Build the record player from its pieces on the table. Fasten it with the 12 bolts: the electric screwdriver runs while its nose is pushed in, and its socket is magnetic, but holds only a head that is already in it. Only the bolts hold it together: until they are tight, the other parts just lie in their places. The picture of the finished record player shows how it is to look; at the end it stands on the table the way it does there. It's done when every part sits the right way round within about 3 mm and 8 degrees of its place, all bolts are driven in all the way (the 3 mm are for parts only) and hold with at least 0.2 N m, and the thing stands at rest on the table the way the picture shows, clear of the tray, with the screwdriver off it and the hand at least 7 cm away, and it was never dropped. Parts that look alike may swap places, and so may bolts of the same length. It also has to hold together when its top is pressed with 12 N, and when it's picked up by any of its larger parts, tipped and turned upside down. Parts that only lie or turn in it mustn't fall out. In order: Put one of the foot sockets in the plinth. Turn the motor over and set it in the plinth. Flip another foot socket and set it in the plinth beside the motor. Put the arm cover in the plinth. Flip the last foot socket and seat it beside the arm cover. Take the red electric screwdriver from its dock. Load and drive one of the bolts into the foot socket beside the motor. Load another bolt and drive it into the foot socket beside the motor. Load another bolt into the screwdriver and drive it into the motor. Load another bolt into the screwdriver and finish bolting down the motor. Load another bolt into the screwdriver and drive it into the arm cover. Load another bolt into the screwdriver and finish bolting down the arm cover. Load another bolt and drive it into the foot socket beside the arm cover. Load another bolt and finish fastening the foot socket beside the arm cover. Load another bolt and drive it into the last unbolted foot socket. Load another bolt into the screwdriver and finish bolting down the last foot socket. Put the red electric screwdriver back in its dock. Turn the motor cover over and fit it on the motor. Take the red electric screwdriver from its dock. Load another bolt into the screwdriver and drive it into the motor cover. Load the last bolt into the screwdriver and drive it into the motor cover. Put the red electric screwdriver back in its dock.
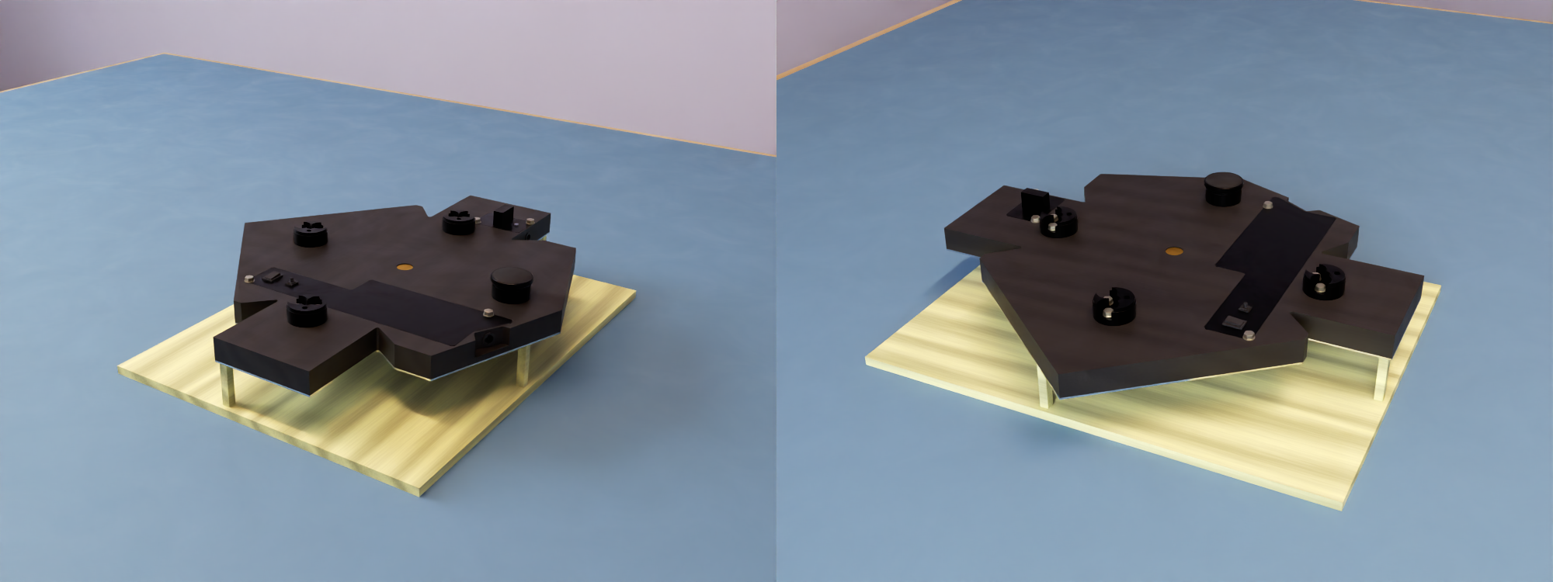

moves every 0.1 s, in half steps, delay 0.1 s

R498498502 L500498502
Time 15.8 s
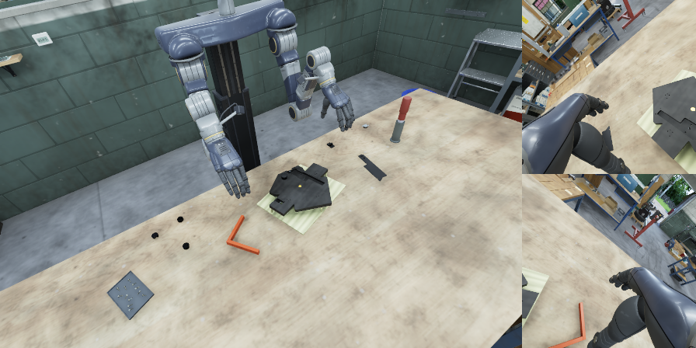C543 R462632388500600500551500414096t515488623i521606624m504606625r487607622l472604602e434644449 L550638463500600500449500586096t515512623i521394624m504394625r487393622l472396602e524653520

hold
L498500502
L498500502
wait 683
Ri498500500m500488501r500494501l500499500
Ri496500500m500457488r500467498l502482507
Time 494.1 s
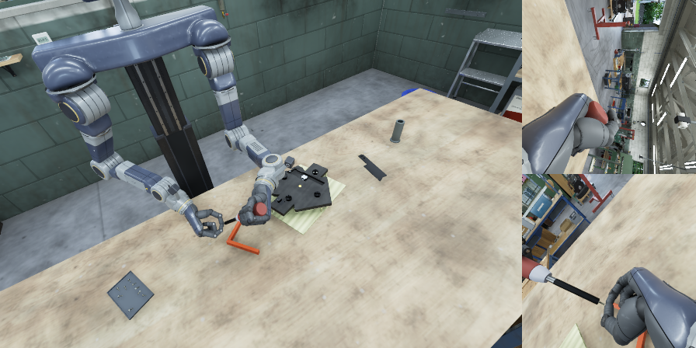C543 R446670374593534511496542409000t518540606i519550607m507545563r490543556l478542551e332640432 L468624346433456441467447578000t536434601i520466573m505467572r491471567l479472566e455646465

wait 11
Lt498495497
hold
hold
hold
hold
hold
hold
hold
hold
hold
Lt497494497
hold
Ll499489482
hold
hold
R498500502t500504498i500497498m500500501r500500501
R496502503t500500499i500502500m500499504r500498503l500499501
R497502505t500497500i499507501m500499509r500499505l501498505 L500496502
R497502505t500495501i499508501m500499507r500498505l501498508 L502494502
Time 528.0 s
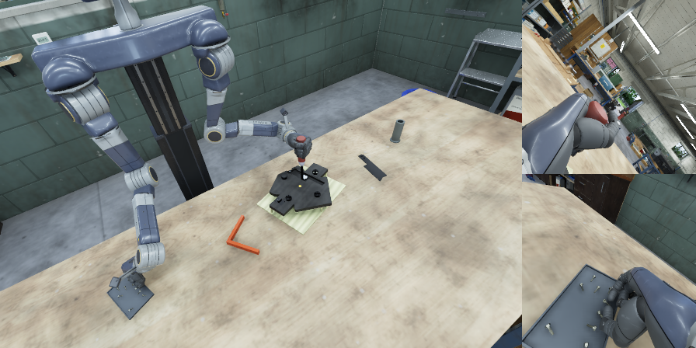C543 R361708345482596477416498555000t518535606i519559608m506543574r490541565l479539560e370646414 L512646431467489406406511532000t536437602i519466573m506467572r491471567l479471565e429644479

hold
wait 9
R498502500
R498504500 Lm499489484
R498504500t499499501
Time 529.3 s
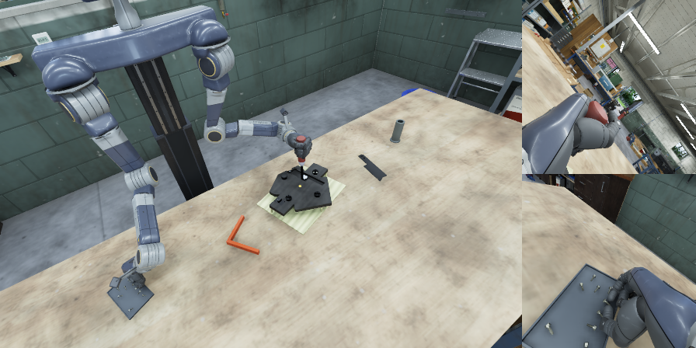C543 R361708345482596477416498555000t518536606i519559608m506543574r490541565l479539560e370646414 L512646431467489406406511532000t536437602i519466573m505467572r491471567l479471565e429644479

R498506500
Ll499490482
Rt500503501i500495500
hold
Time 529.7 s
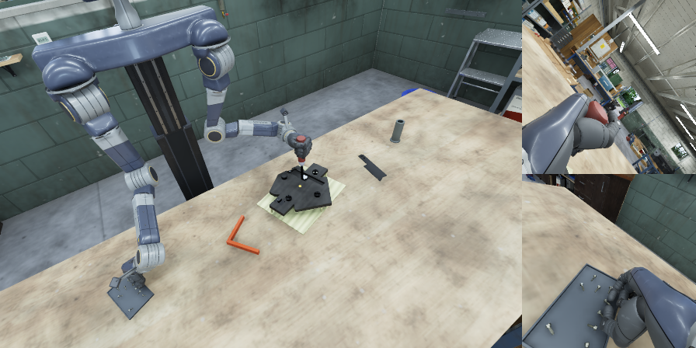C543 R361708345482596477416498555000t517536606i519559608m506543574r490541565l479539560e370646414 L512646431467489406406511532000t536437602i519466573m505467572r491471567l479471565e429644480

R498506500500500500500 Lm500489483r498486487
Rt500502501i501495500
hold
R498504502t500502501
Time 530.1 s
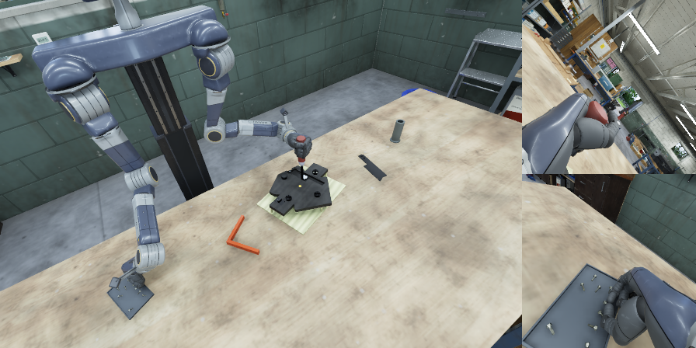C543 R361708345483596476416498554000t518539606i519553608m506543574r490541565l479539560e370646414 L512646431467489406406511532000t536437602i519466573m505467572r491471567l479471565e429644480

Rt500499500i500499500
Rt500501499i500498498m500500499r500500499l500500499 Lm501489484
R498506502t500503498i500496497m501500497r500500497l500500497
Rl501500497
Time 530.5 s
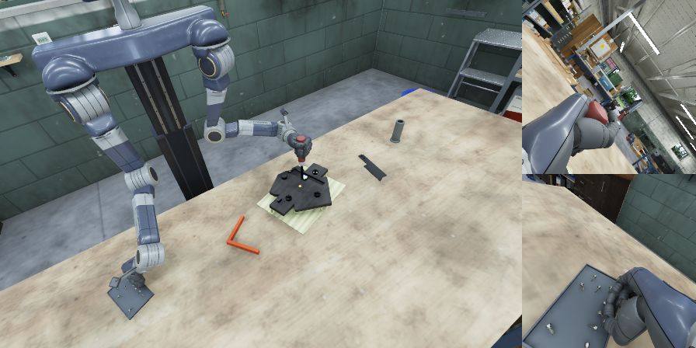C543 R360708345483596476416498554000t518539605i519552607m506543573r490541565l479539559e370646414 L512646431467489406406511532000t536437602i519466573m506467572r491471567l479471565e429644479

Ri501496498m500500497r500500497
Rm500500497r500500497l501501498
Rm500500497l500500498
Rm500500497r500500497l500500498e492500497 Lr499486488
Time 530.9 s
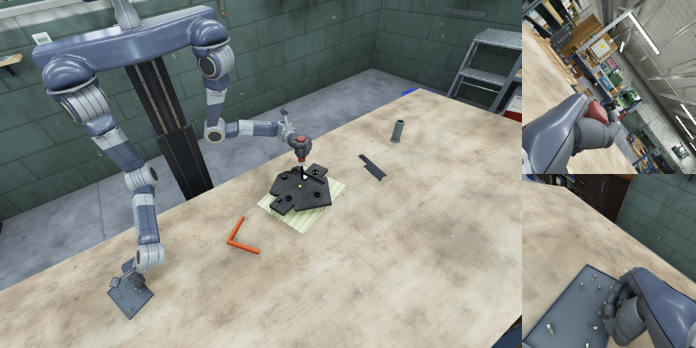C543 R360708345483596476416498555000t518539605i520552607m506543569r490541561l479540556e370646414 L512646431467489406406511532000t536437602i519466573m506467572r491471567l479471565e429644479

Rm500500497l500500498
R498500500m500500497r500501497l500501498
R498496500m500500497l500501498 Lm500489483
R498490500t500504498r500501498l500501498
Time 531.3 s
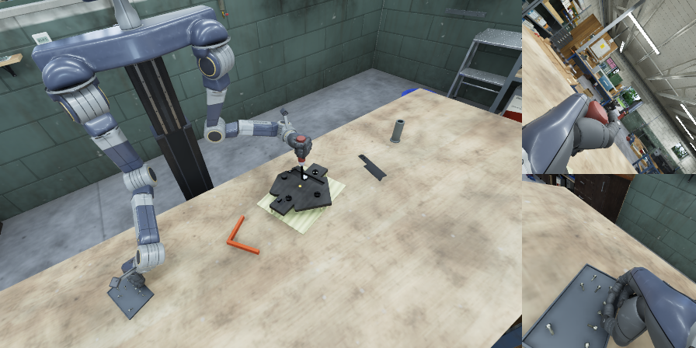C543 R360708345483596477416498554000t518539606i520552607m507543566r490541558l479540553e369646414 L512646431467489406406511532000t536437602i520466573m506467572r491471567l479471565e429644479

R500486500m500501498r500501498l500501498
R500488500 L499506504
R500494502r500501499l500501499
Rm500501499 Ll500489482
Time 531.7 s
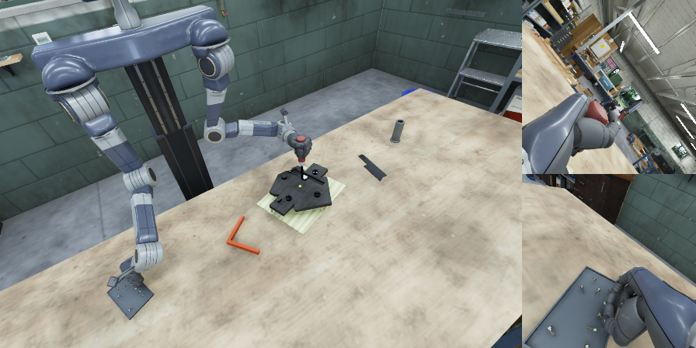C543 R360706345483596477416498554000t518539606i520552608m507544563r490542556l478541551e369646414 L512646431467489406406511532000t536437602i519466573m506467572r491471567l479471565e429644479

hold
hold
hold
hold
hold
Lm499489483l499490482
hold
hold
hold
hold
Lm500489483r498486488
hold
hold
hold
hold
hold
Lm501489483
hold
hold
hold
hold
Lr498486487
hold
hold
hold
Lm500489483
hold
hold
Lr499486488
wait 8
Rt501504498
hold
R500490502 L500504502498500502500
